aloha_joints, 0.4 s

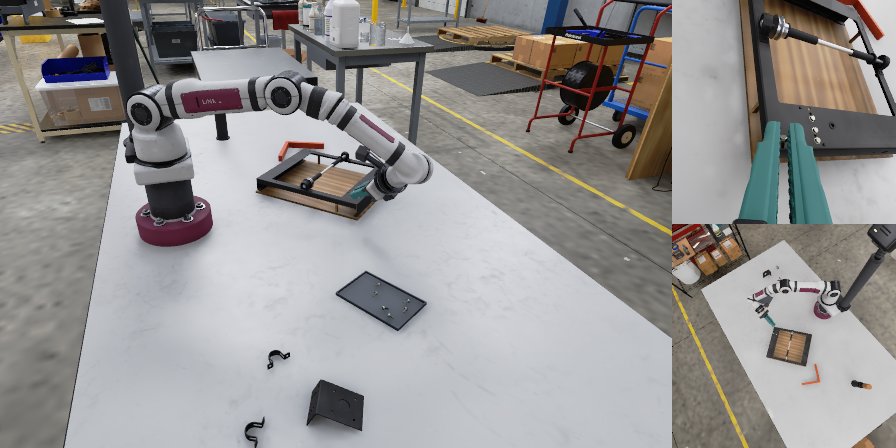R joints 33 74 49 -6 123 -35, 423 -105 80, -15 80 -58, 79 45 41, 6. Camera 53 -998 575, 29 81 -52, 94 -33 1
[0.577, 1.284, 0.853, -0.109, 2.150, -0.619, 0.08]

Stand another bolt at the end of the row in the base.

[0.531, 1.356, 0.815, -0.073, 2.258, -0.390, 0.04]
